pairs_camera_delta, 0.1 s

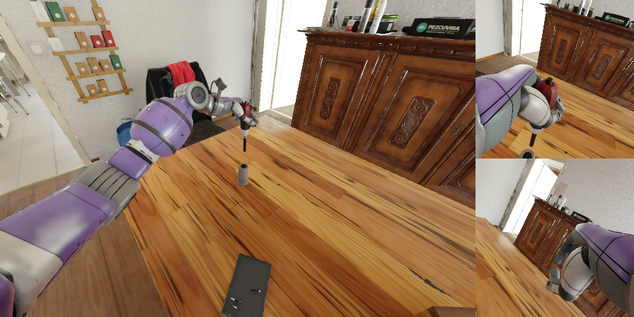R 484 74 335, 6 35 94, 30 -90 31, 1, tips 18 35 107, 18 59 108, 6 43 74, -10 40 66. L 52 -119 617, 74 59 33, -18 64 -75, 0, tips 16 -41 123, 23 -49 125, 5 -43 120, -10 -44 55. Base. Head 20 38. Camera 567, 0 -79 -62

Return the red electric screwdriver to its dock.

R: position x=+0 y=+0 z=+0 grip=+1 thumb thumb_x=+0 thumb_y=+0 thumb_z=+0 index index_x=+1 index_y=+0 index_z=+0 middle middle_x=+0 middle_y=+0 middle_z=+0 ring ring_x=+0 ring_y=+0 ring_z=+0 | L: position x=-1 y=+21 z=+17 rotation rx=+0.1 ry=-0.1 rz=+0.1 thumb thumb_x=-2 thumb_y=-26 thumb_z=-12 index index_x=-3 index_y=+9 index_z=-4 middle middle_x=-2 middle_y=+17 middle_z=-16 ring ring_x=+0 ring_y=+1 ring_z=+1 | base forward=+0 left=+0 turn_left=+0.0
